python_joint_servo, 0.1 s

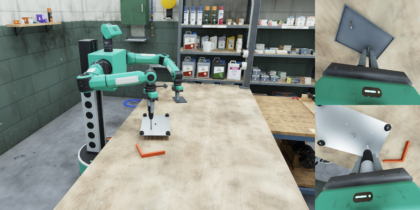R joints 98 78 -91 94 -88 96 -22, 532 -558 172, 0 0 -100, 62 -78 0, 31. L joints 86 30 -98 93 -94 80 105, 606 114 25, 0 0 -100, 66 -75 0, 9. Torso joints 527. Base. Camera 854 -1918 720, -19 92 -35, 98 20 0
right.servo_j([1.706, 1.368, -1.589, 1.645, -1.542, 1.680, -0.393])
right.gripper.move(0.031)
left.servo_j([1.504, 0.523, -1.714, 1.628, -1.643, 1.399, 1.839])
left.gripper.move(0.009)
torso.move(0.527)
base.move(0.000, 0.000, 0.000)

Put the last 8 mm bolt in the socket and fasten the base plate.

right.servo_j([1.693, 1.368, -1.598, 1.645, -1.546, 1.662, -0.393])
right.gripper.move(0.021)
left.servo_j([1.498, 0.520, -1.716, 1.623, -1.650, 1.392, 1.838])
left.gripper.move(0.010)
torso.move(0.532)
